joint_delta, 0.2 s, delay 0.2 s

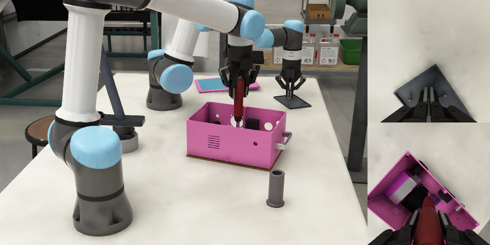R joints 42 11 100 111 90 102, 376 44 198, 0 0 -100, 87 50 -1, 37. L joints -28 20 119 139 91 53, 569 537 28, 0 1 -100, 99 -17 0, 1. Camera 427 -1422 690, -14 91 -38, 99 15 -2

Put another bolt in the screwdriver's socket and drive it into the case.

R500501507509501501490 L500501500501500500499
